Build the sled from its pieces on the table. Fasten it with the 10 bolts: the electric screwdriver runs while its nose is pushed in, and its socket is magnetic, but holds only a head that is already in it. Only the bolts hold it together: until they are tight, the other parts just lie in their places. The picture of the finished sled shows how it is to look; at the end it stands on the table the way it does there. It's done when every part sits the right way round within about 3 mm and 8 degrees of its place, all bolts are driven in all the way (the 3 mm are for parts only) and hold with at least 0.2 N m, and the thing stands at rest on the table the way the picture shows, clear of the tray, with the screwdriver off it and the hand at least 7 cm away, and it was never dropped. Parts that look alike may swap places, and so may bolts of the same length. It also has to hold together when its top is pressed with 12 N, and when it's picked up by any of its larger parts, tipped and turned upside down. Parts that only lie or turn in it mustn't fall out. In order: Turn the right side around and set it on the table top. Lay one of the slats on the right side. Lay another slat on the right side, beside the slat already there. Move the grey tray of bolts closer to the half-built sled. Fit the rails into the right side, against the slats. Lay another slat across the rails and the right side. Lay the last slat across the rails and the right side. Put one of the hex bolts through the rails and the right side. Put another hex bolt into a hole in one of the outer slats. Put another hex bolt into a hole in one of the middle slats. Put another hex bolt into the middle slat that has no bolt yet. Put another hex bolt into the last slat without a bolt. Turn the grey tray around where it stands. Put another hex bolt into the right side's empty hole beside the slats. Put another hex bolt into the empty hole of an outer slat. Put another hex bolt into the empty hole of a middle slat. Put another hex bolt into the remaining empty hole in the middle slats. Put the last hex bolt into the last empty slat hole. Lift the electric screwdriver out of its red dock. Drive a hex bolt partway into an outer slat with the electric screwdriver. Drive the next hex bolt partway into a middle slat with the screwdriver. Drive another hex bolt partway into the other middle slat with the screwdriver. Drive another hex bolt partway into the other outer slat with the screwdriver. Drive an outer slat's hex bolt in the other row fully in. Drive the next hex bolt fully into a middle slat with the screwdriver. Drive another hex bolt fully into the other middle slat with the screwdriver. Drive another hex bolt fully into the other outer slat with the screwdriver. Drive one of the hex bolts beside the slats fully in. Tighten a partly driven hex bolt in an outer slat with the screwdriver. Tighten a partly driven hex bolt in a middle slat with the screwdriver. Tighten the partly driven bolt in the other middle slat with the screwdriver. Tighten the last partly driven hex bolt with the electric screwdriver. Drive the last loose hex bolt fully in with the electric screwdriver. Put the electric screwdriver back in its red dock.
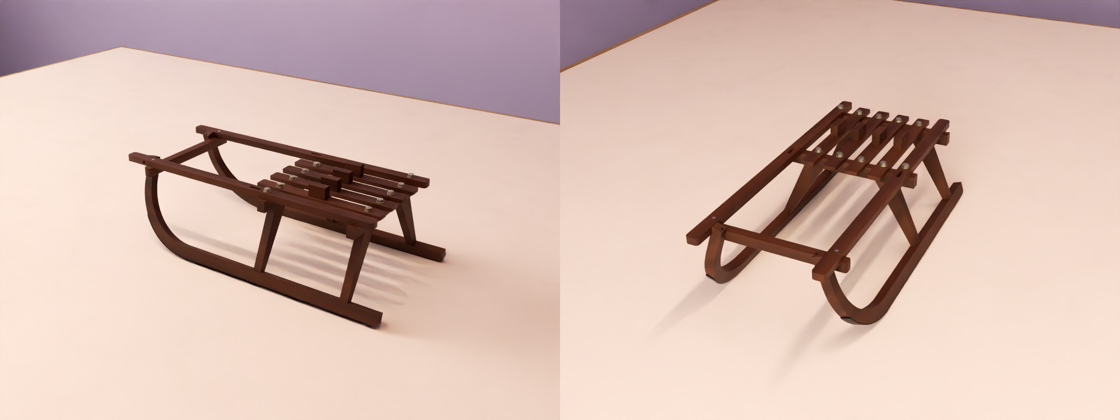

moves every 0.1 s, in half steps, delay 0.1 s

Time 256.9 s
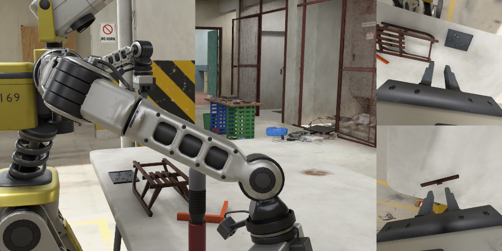C509 R540599376524596485552500586029e463515398 L465550603500600500470500595026e411515647

R504518499
hold
R500500500
hold
hold
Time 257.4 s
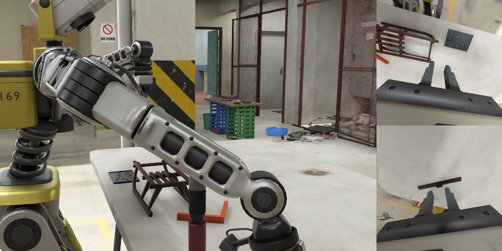C509 R541604375525596485550500586029e466516399 L465551603500600500470500595026e411514647

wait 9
R502506500
R504518499
R505526497
R505528497
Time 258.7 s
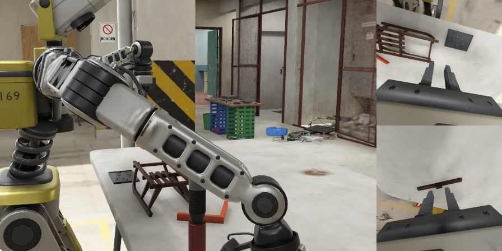C509 R542606375525596485550500586029e468517400 L465551603500600500470500595026e411514647

R505526495
R505524495
R507520498
R504516499
